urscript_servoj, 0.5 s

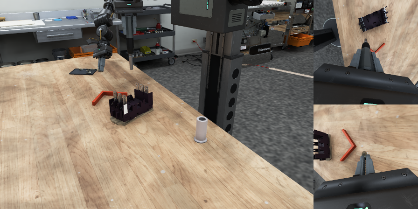R joints 64 66 -94 112 -27 -14 -68, 508 -308 92, 44 44 -78, 24 -90 -37, 5. L joints 121 -4 -111 87 -68 32 68, 508 -12 334, 0 0 -100, 92 -39 0, 29. Torso joints 759. Base. Camera 1113 913 540, -56 -70 -44, -78 63 -1
servoj([1.1202, 1.1492, -1.6372, 1.9533, -0.4799, -0.2411, -1.1879]) # right
rq_move(244) # right
servoj([2.1046, -0.0680, -1.9409, 1.5192, -1.1895, 0.5506, 1.1927]) # left
rq_move(188) # left
set_torso([0.759])
set_base([0.000, 0.000, 0.0000])

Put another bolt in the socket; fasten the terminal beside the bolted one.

servoj([0.9380, 1.0304, -1.6441, 2.1046, -0.0291, -0.4441, -1.6431]) # right
rq_move(255) # right
servoj([2.1056, -0.0673, -1.9398, 1.5205, -1.1897, 0.5507, 1.1934]) # left
rq_move(255) # left
set_base([0.000, 0.000, -0.0003])
